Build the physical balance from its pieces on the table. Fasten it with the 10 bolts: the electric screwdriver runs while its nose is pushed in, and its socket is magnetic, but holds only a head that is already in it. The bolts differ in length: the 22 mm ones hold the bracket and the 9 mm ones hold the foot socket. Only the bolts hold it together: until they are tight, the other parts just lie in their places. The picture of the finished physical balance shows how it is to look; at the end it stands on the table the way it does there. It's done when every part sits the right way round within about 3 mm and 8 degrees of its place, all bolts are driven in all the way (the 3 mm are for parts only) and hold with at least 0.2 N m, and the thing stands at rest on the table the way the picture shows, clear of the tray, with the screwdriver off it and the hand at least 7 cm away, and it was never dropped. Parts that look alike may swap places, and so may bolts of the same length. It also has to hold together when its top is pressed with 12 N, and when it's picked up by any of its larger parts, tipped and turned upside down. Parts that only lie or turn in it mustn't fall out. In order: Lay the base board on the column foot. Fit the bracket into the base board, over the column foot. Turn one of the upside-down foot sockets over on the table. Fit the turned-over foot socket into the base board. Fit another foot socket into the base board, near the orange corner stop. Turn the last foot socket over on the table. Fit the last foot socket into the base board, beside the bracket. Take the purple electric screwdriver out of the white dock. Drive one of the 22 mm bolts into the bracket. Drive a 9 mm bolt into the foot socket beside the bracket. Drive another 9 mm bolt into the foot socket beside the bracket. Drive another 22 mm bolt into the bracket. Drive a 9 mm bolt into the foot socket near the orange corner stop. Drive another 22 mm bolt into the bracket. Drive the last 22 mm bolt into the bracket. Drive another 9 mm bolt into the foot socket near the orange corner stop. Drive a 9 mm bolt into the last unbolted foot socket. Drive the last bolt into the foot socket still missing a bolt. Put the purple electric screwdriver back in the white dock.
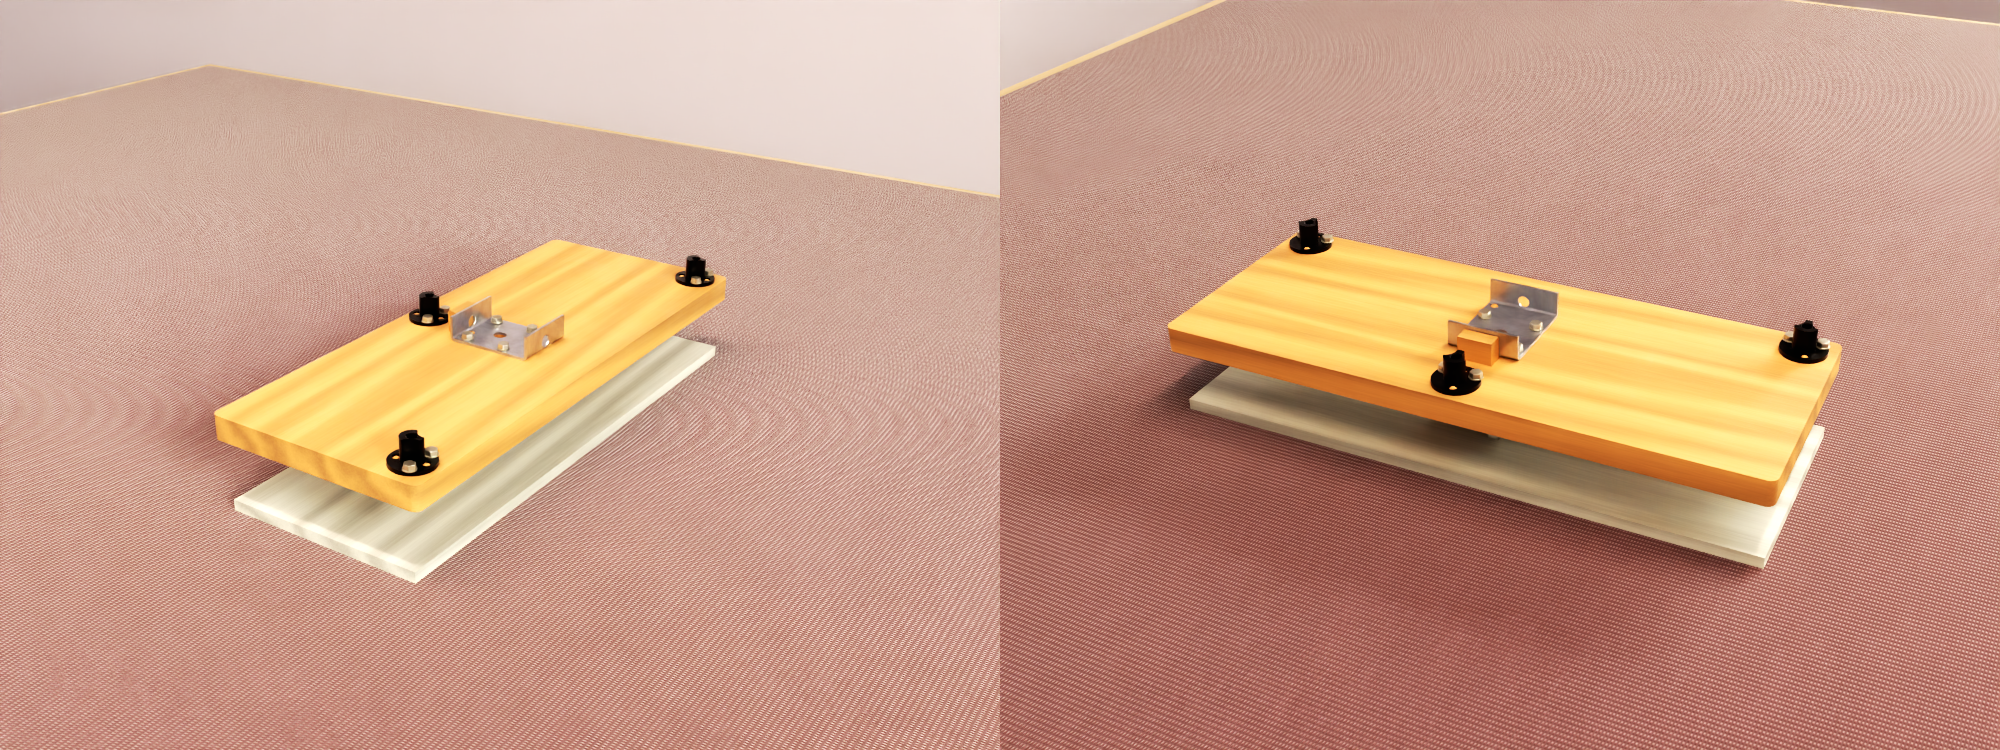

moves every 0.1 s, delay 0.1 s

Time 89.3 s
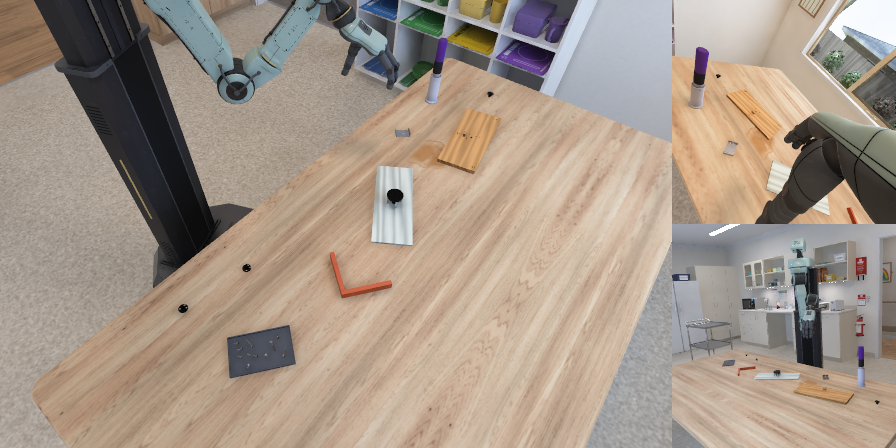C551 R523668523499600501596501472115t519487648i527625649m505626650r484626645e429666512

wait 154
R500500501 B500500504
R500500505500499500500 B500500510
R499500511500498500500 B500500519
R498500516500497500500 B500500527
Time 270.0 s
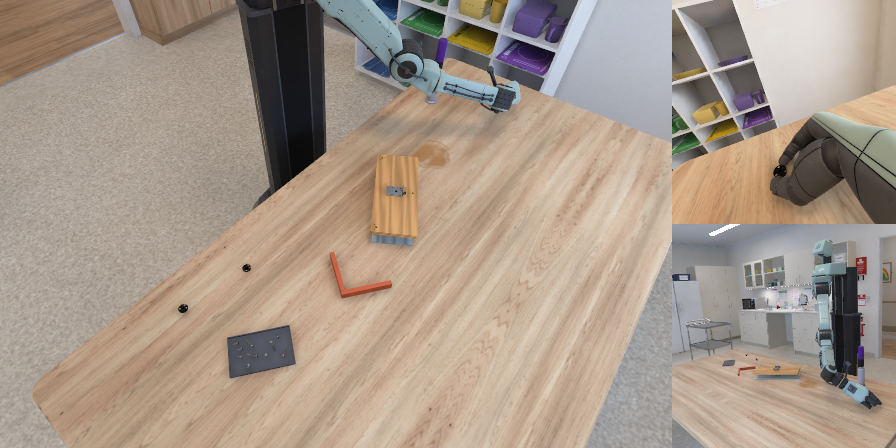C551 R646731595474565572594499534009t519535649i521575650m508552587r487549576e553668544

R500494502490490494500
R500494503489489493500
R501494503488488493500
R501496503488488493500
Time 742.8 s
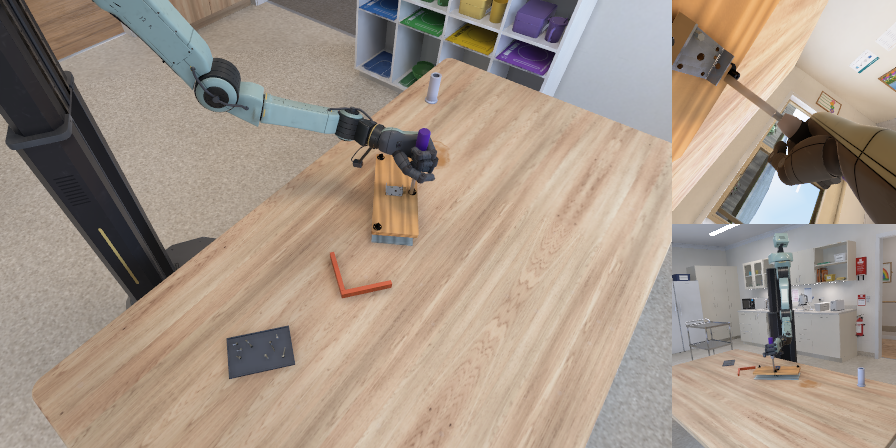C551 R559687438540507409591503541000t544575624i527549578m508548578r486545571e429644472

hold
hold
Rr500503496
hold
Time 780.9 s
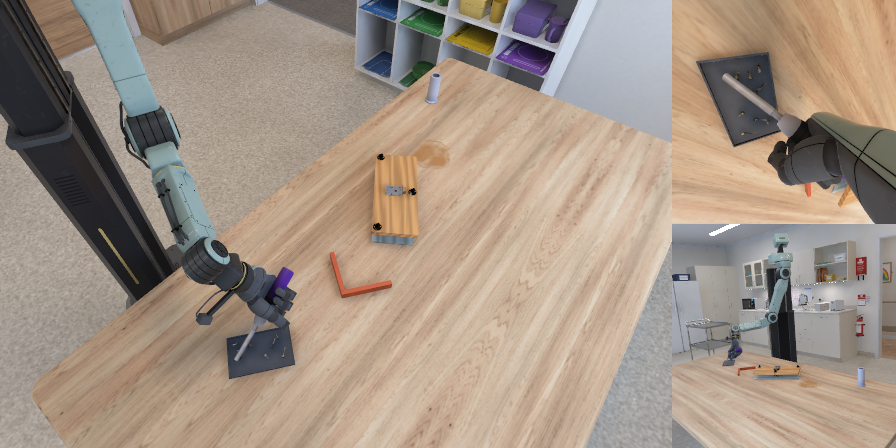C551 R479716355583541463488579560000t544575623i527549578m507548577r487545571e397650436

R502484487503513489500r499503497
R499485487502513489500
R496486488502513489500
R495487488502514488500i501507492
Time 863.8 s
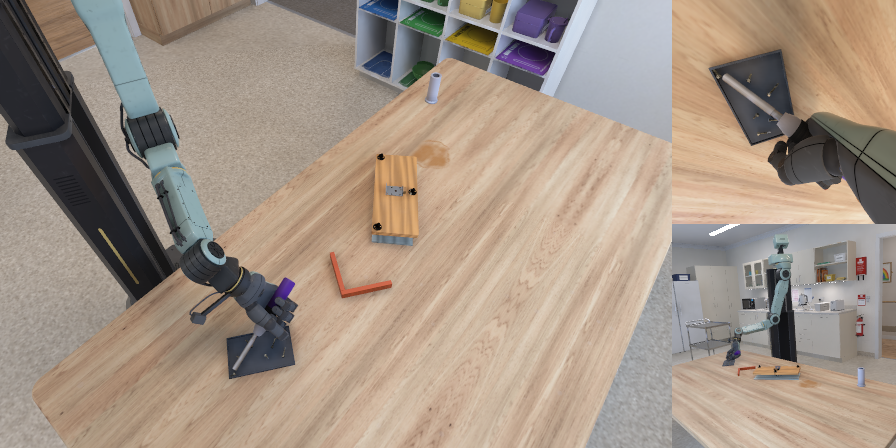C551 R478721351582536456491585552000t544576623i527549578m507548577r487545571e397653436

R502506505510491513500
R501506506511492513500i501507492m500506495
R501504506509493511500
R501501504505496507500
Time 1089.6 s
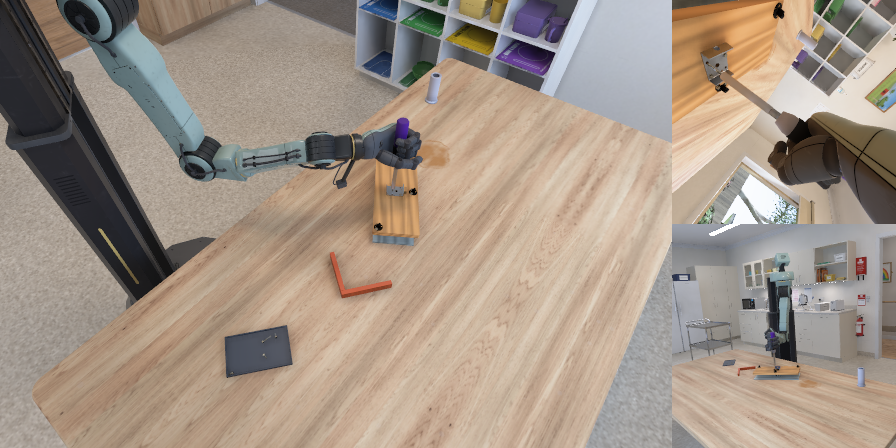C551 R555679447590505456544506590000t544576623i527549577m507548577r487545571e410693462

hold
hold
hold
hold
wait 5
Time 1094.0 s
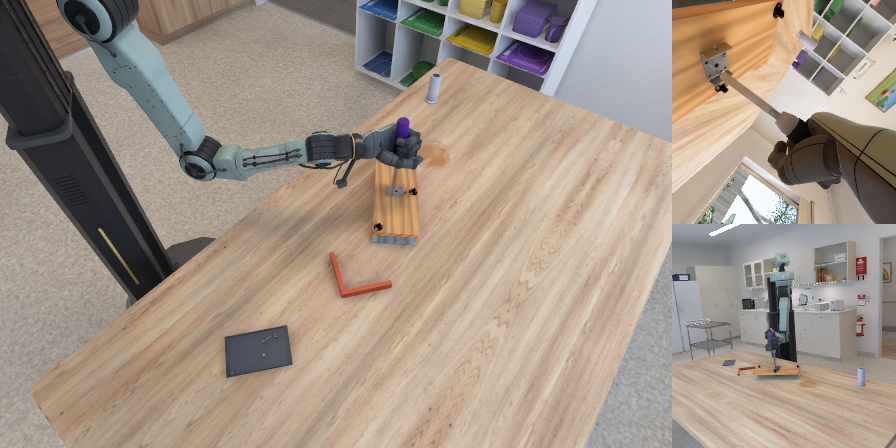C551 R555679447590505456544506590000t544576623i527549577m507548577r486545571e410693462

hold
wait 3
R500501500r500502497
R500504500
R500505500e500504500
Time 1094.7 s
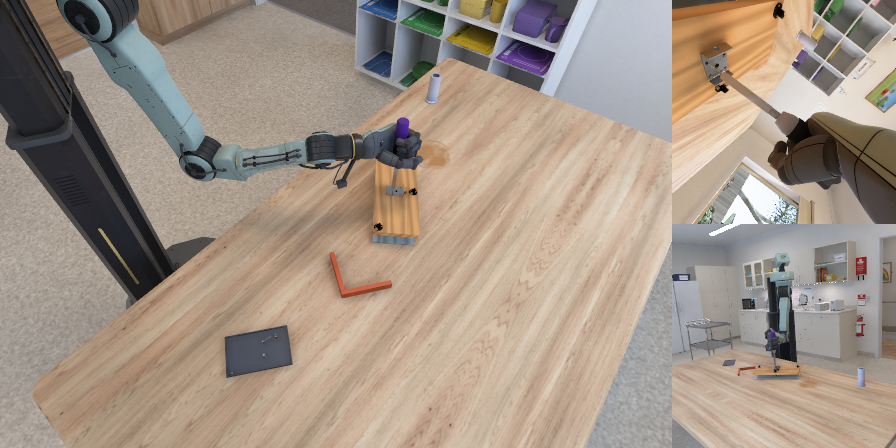C551 R555680447590505456544506590000t544576623i527549577m507548577r487545571e410693462

R499503500
hold
hold
hold
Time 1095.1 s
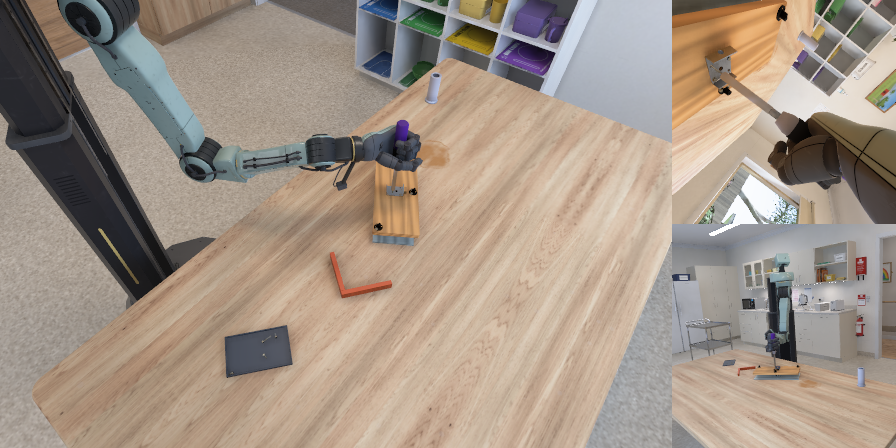C551 R555681447590505456544506590000t544576623i527549577m507548577r487545571e409694462

hold
hold
Rm500508496
Ri500507493
Rr500502498
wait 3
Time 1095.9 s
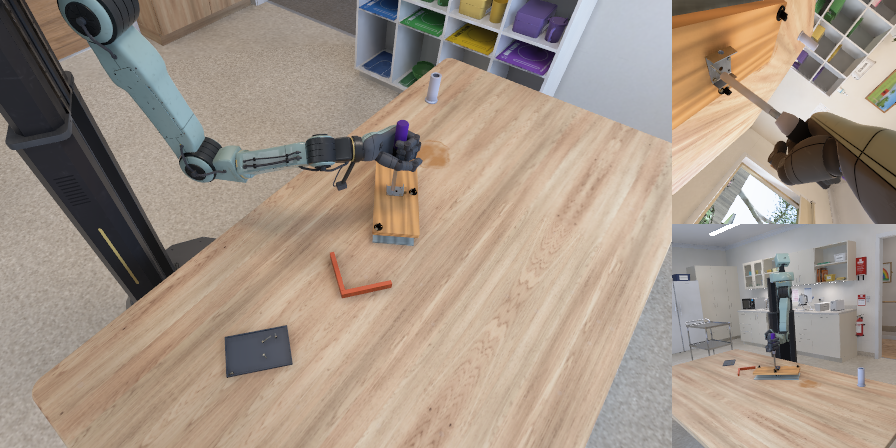C551 R555681447590505456544506590000t544576623i527549578m507548577r487545571e409694462

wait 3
Ri501507493
hold
hold
Rm499508495r500502497
hold
hold
Rm500508495
Rr500501497
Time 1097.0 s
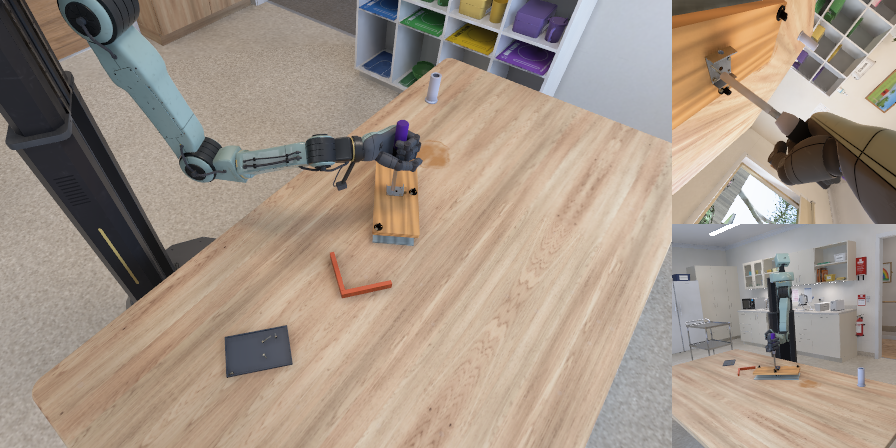C551 R555681447590505456544506590000t544576623i527549578m506548577r487545571e409694462

hold
hold
hold
hold
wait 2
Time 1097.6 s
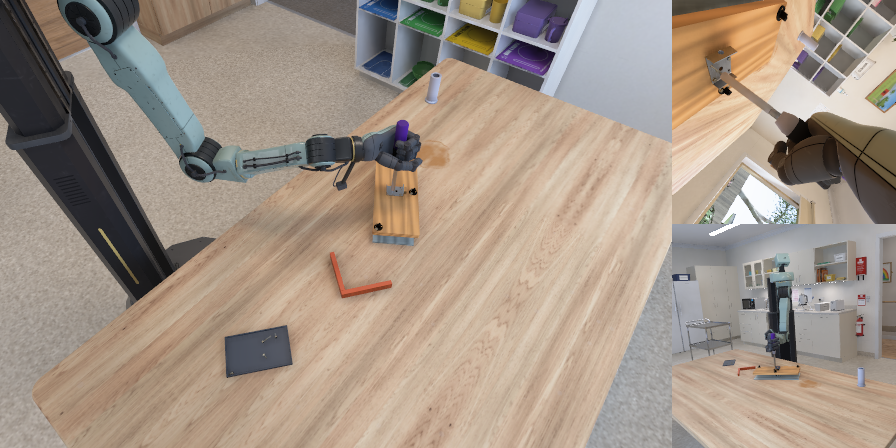C551 R555681447590505456544506590000t544576623i527549577m507548577r487545571e409694462

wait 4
Rm501508495r499502497
hold
Ri501507493
R500500500m500508495
R500504500
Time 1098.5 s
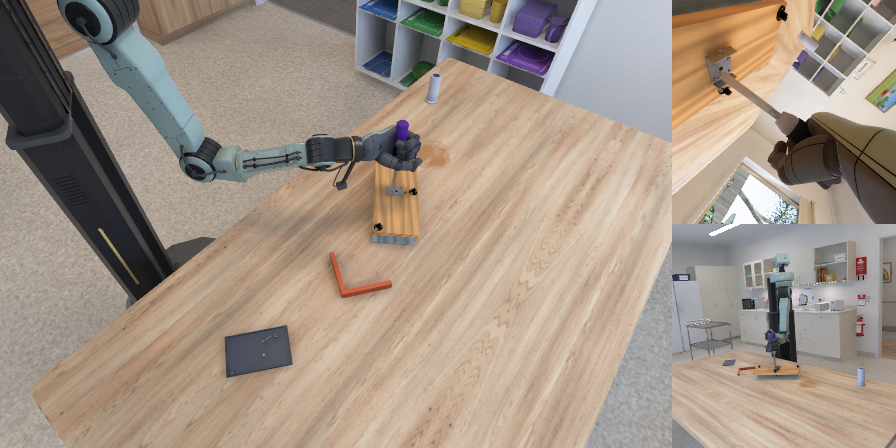C551 R555681447590505456544506590000t544576623i527549577m508548577r486545571e409694462

R499508500
R498508500r500502497
R499504500
hold
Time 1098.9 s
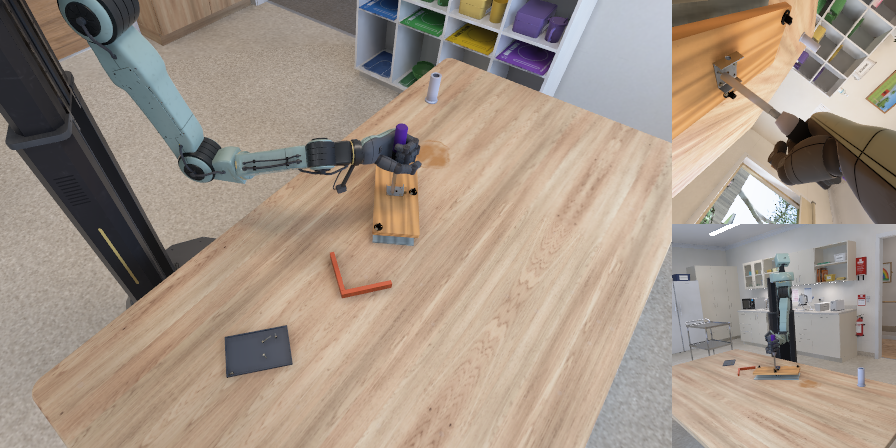C551 R555684447590505456544506590000t544576623i527549577m507548577r486545571e409694462

Rm499508495
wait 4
Rr500502498
hold
R501501500
R503500500
R501500501
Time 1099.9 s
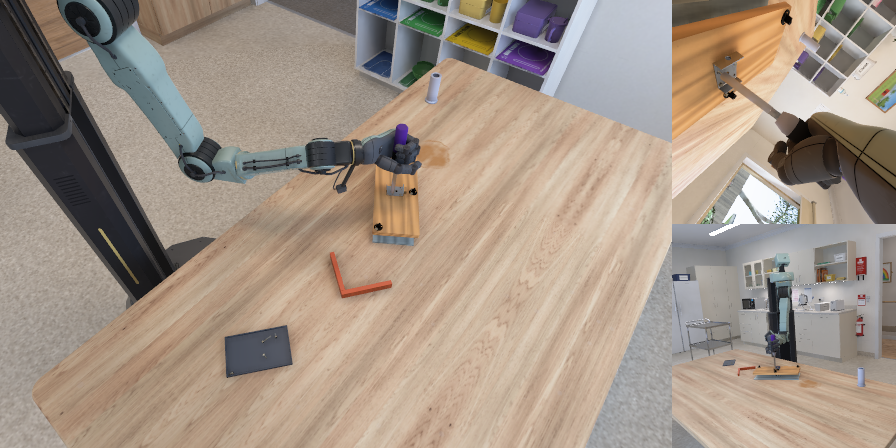C551 R555684447590505456544505590000t544576623i527549577m507548577r487545571e409694462

R498500501
R498500499m500508496r501502497
R500500497
R501500499
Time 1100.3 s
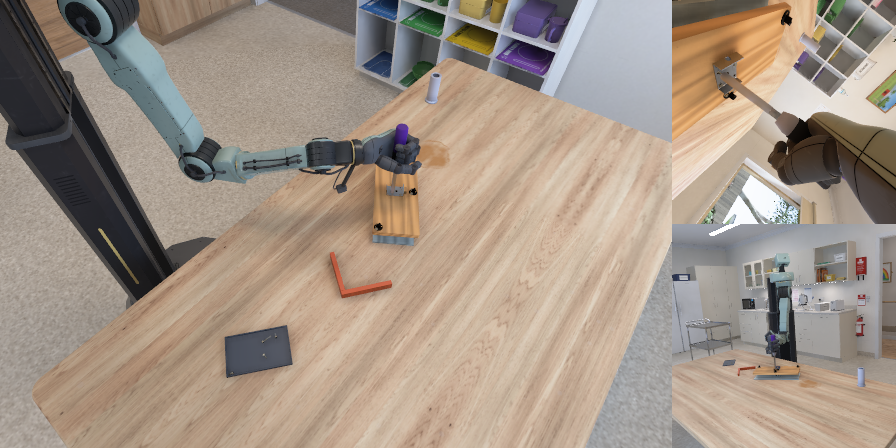C551 R555684447590505456544506590000t544576623i527549578m507548577r487545571e409694462

R501500503
hold
R499500500r499501497
hold
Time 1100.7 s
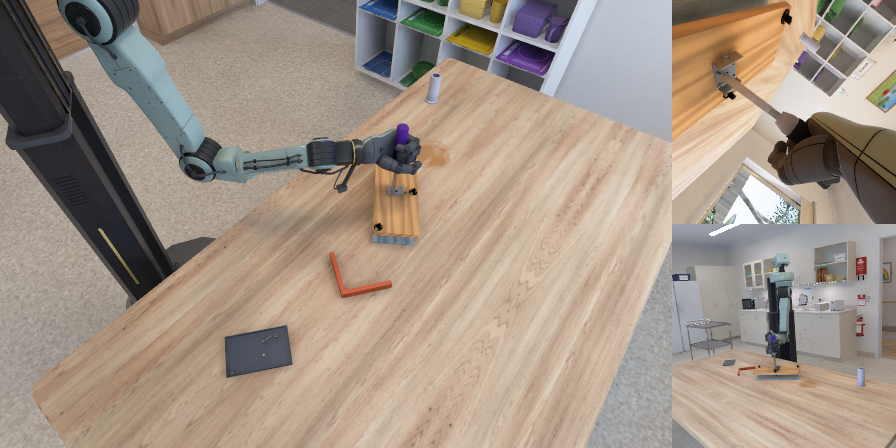C551 R556684447590505456544506590000t544576623i527549578m507548577r487545571e409694462

R499500499m501508495
hold
hold
Rm500508495
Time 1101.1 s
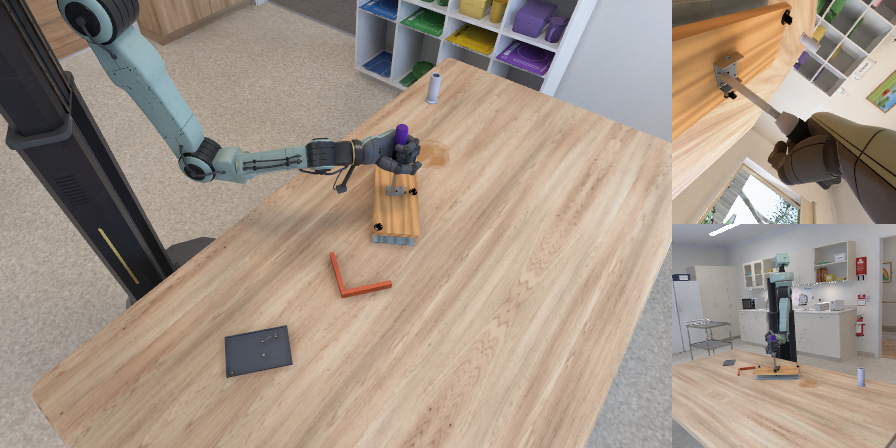C551 R555684447590505456544506590000t544576623i527549577m508548577r487545570e409694462

Rr500502498
R500501500500500499500
R500502500
R500504500499500500500
R501504500499500499500m499508495
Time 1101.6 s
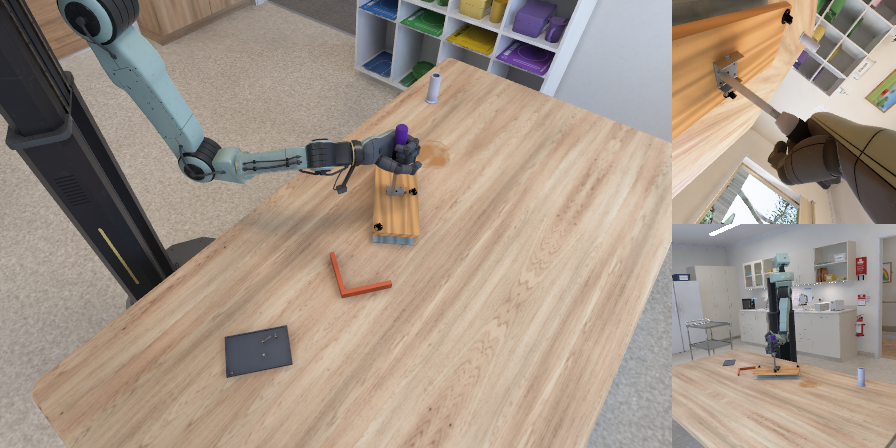C551 R555684447590505456544505590000t544576623i527549577m507548577r487545571e409694462

R501504500
R500504500
hold
hold
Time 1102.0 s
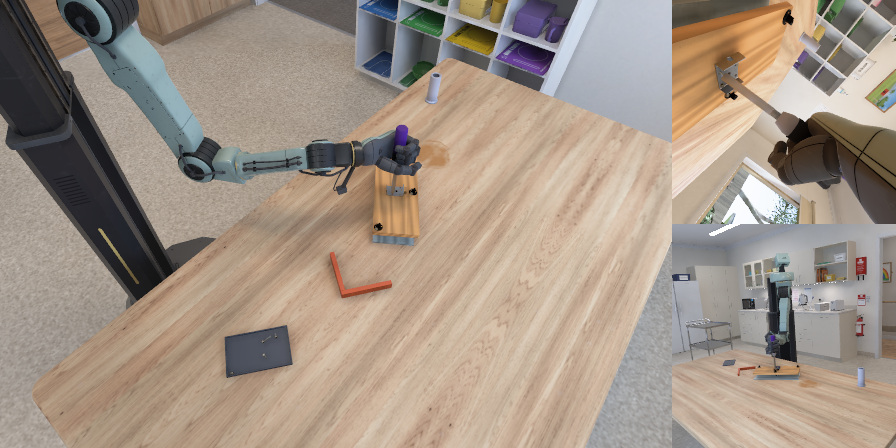C551 R555685447590505456544505590000t544576623i527549577m507548577r487545571e409694462

hold
hold
R501503501
hold
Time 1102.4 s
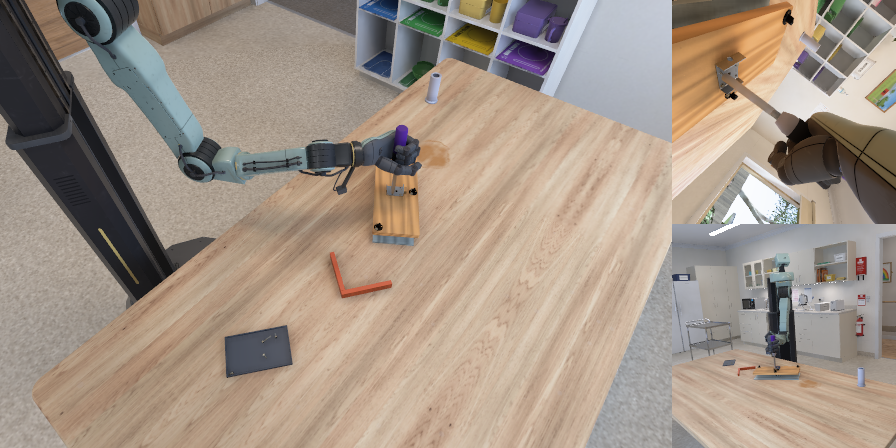C551 R555685447590505456544505590000t544576623i527549577m507548577r487545571e409694462

hold
hold
R500503500m501508496
Rr500502497
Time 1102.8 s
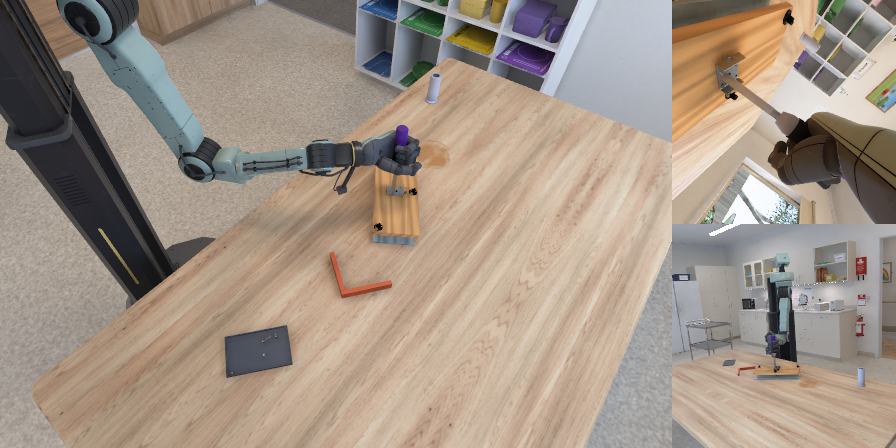C551 R555685447590505456544505590000t544576623i527549577m507548577r487545571e409694462

hold
R500503501
hold
R500503501m500508495
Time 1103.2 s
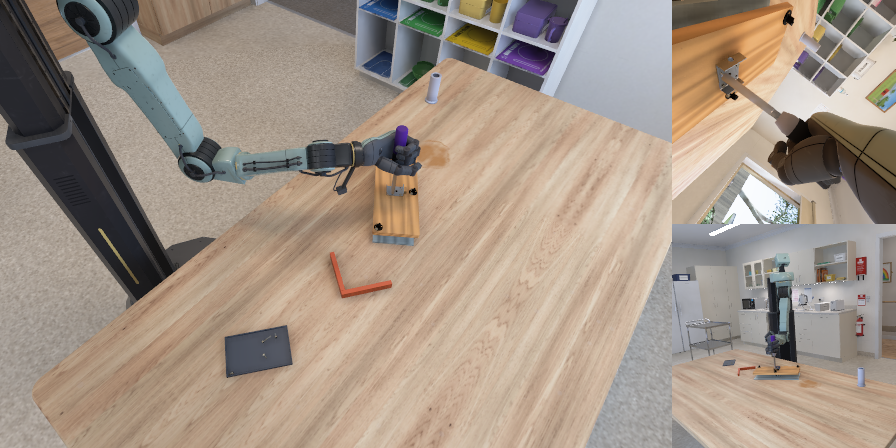C551 R555685447590505456544505590000t544576623i527549577m507548577r487545571e409694462

hold
hold
R500504500
hold
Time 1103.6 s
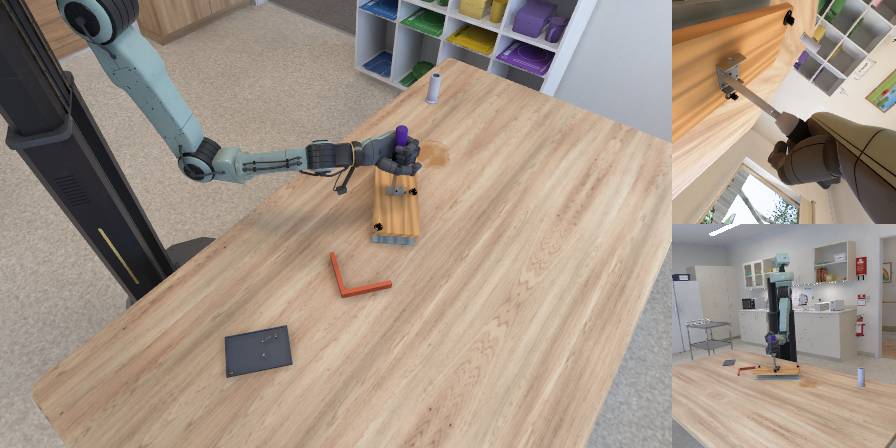C551 R555685447590505456544505590000t544576623i527549577m507548577r487545571e409694462

hold
Rm499508495
Rr500501497
R501503501
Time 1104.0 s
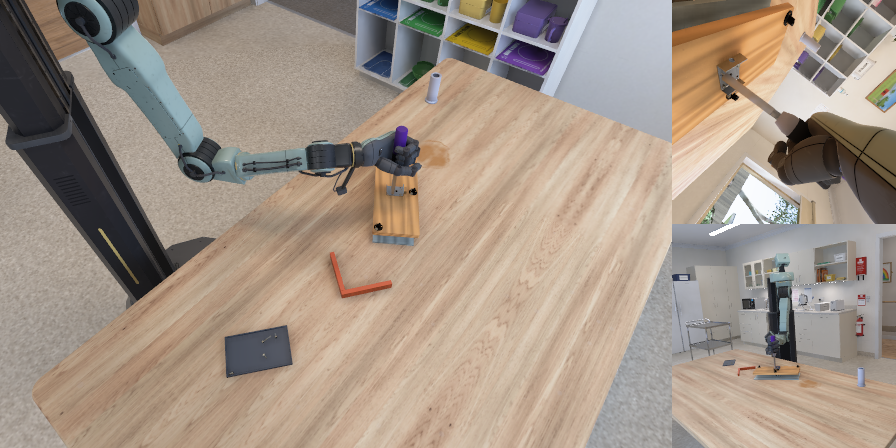C551 R555685447590505456544505590000t544576623i527549577m507548577r487545571e409694462

hold
hold
hold
hold
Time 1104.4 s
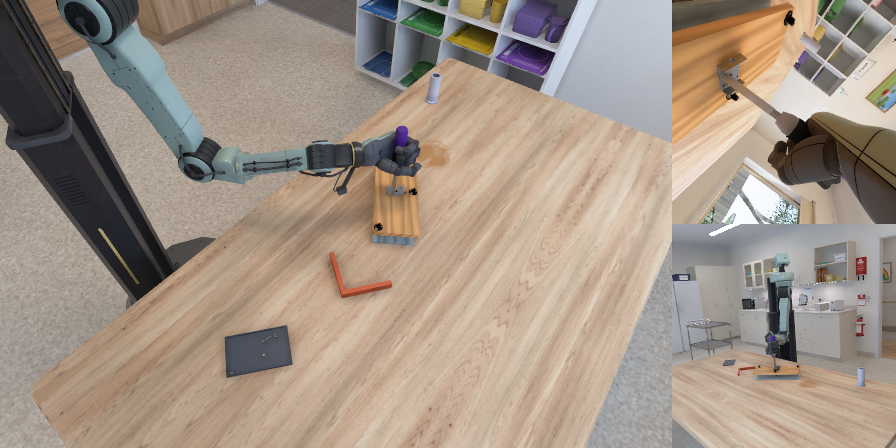C551 R555685447590505456544505590000t544576623i527549577m507548577r487545571e409694462

hold
R500503501m500508495
hold
hold
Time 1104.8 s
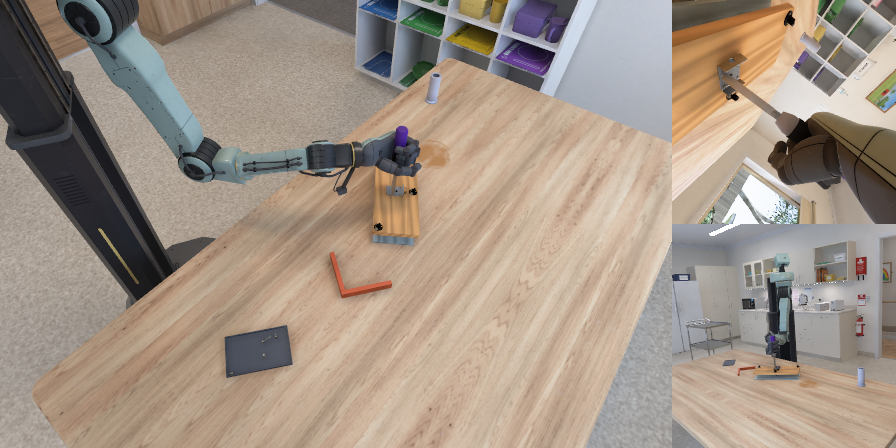C551 R555685447590505456544505590000t544576623i527549577m507548577r487545571e409694462

hold
Rm501508496
hold
hold
